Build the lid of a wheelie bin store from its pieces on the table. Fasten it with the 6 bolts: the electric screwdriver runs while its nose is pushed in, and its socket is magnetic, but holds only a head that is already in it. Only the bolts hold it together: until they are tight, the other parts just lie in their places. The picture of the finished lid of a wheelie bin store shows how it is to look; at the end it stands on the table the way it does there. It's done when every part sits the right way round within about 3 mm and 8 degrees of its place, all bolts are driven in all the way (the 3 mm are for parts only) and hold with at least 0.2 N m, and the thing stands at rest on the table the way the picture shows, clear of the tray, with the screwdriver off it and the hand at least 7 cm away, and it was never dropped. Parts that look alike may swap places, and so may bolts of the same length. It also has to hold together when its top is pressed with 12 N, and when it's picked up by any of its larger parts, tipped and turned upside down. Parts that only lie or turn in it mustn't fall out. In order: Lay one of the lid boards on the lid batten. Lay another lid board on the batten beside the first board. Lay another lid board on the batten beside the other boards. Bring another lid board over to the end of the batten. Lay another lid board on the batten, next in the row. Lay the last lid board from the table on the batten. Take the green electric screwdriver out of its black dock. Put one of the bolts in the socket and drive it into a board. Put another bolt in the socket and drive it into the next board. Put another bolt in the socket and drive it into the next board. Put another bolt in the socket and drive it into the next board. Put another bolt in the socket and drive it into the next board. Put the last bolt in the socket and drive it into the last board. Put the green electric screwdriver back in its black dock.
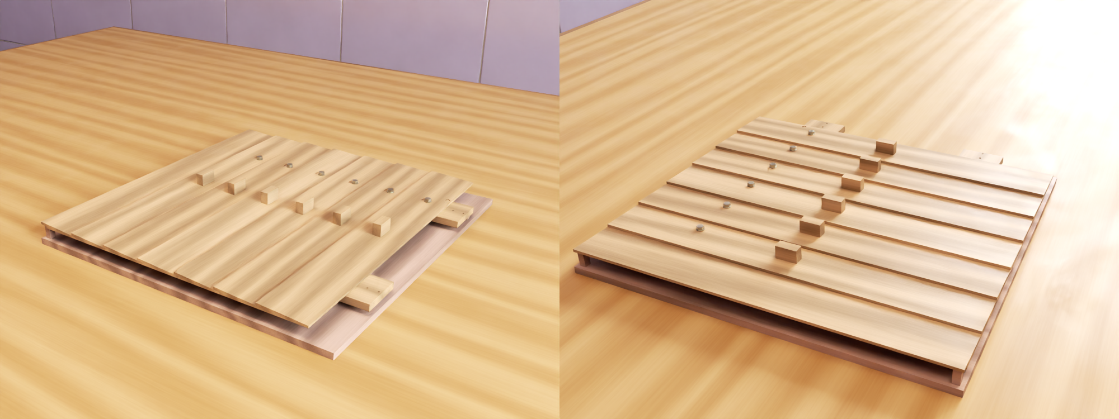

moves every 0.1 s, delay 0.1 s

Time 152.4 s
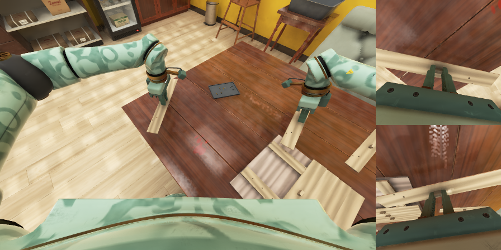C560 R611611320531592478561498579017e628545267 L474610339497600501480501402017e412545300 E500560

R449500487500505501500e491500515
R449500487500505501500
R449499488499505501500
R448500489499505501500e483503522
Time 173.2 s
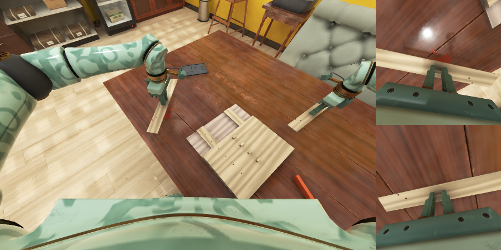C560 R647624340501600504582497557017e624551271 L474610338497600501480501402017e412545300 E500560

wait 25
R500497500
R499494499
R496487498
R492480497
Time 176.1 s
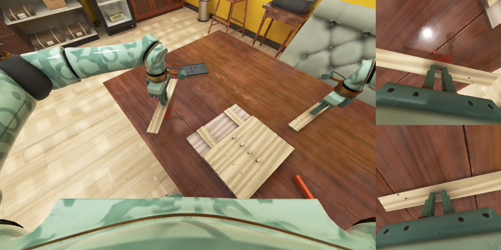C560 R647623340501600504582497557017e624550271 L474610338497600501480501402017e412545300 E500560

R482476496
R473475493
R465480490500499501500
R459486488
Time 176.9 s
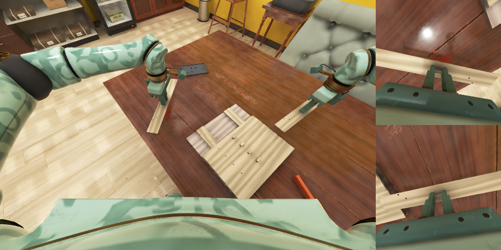C560 R619610333502600504581496558017e632544259 L474610338497600501480501402017e412545300 E500560

R447499488500498501500
R448498487
R448499488499499501500
R447500488
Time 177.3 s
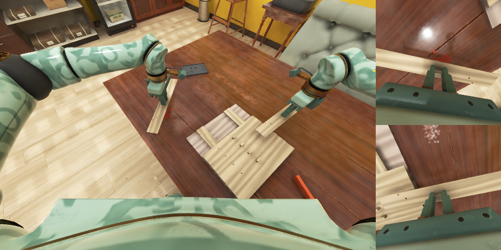C560 R597610327502600504580496560017e632545259 L474610338497600501480501402017e412545300 E500560

R448500488500499501500
R450499488500498501500
R451500488
R450501487
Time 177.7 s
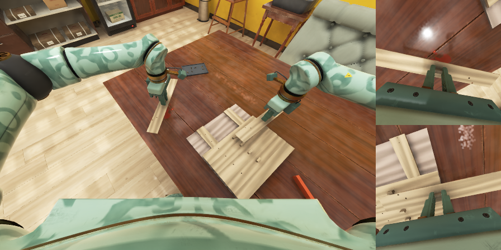C560 R575610322501600504579497561017e628547266 L474610338497600501480501402017e412545300 E500560

R450501487500499500500
R450501488
R454502489500499501500
R459505489
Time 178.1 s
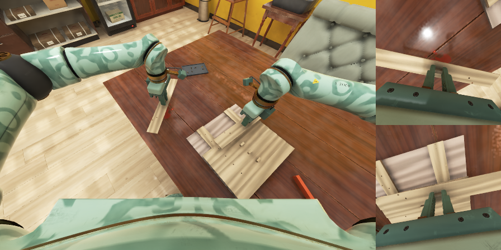C560 R554611317501600504578497562017e620552277 L474610338497600501480501402017e412545300 E500560

R467508491500499500500
R476510493
R485509496
R493507498
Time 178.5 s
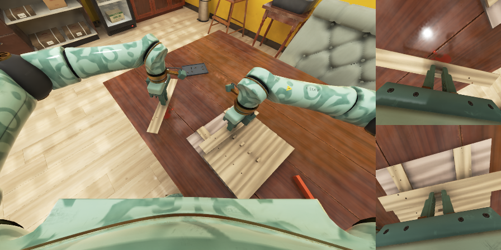C560 R541614313501600503578497563017e611556284 L474610338497600501480501402017e412545300 E500560

R497503499
hold
hold
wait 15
R500501500500499501500
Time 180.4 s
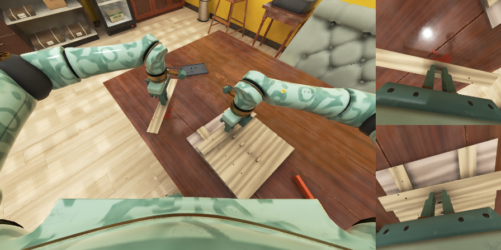C560 R540616313501600504578497563017e609558285 L474610338497600501480501402017e412545300 E500560

R499504501502499502500
R498507501503499503500
R498507500
R500505500
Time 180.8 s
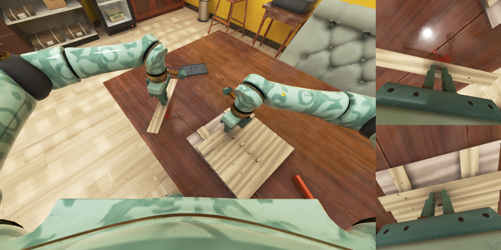C560 R539618313498600506577498564017e610559284 L474610338497600501480501402017e412545300 E500560

R501504500501500500500
R501503500
R502502499500500500500
R502501498
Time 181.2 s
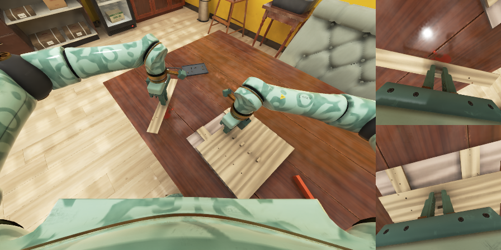C560 R539619314498600507577497564017e610560283 L474610339497600502480501402017e412545300 E500560

R501501498499500499500
R500501498
R499501498498500499500
hold
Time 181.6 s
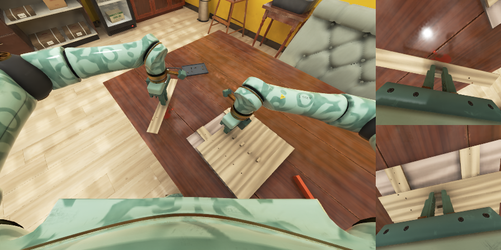C560 R539619313499600506577497564017e610560283 L474610338497600501480501402017e412545300 E500560

R500502498
R501502499499500499500
R500503499498500499500
hold
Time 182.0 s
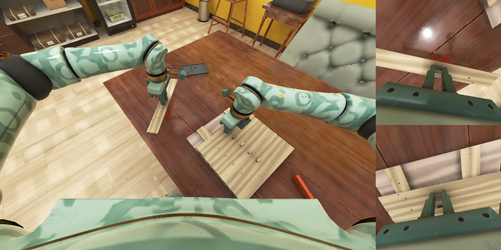C560 R539619313500600505577497564017e610560284 L474610339497600502480501402017e412545300 E500560

R500502499
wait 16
R500501499
R499499500501500501500
R498498500502500502500
hold
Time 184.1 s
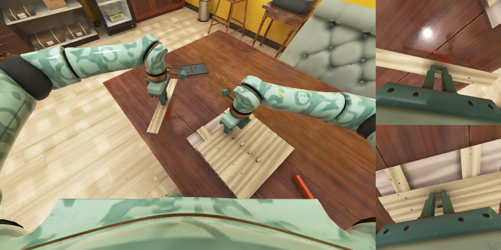C560 R539619313500600505577497564017e610560284 L474610338497600501480501402017e412545300 E500560

R500500500
R501501499
R502501498
R501500498499500500500
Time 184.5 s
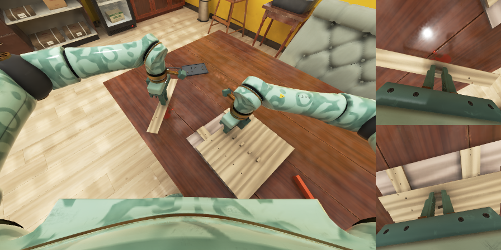C560 R539619313499600506577497564017e610560284 L474610338497600501480501402017e412545300 E500560

R500500498
R498500498
R498500498499500499500
R500500499498500499500
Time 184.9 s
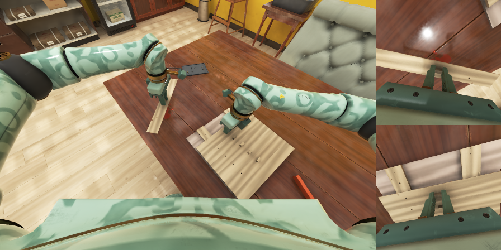C560 R539619313499600505577498564017e610560284 L474610338497600501480501402017e412545300 E500560

hold
R501501500
R500502500499500499500
R500501499
